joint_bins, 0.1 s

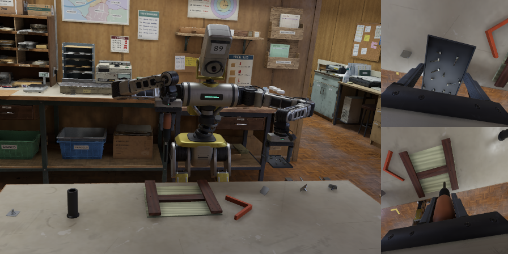R joints 102 55 -81 102 102 -108 50, 423 -259 1085, -1 0 -100, 0 -100 0, 35. L joints 82 59 -83 109 -94 92 49, 421 260 938, 0 0 -100, -2 -100 0, 96. Torso joints 407. Base. Camera 1879 -429 1515, -94 18 -28, 16 98 6

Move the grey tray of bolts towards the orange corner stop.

128 128 128 128 128 128 128 57 126 124 127 123 125 125 114 199 128 128 128 128
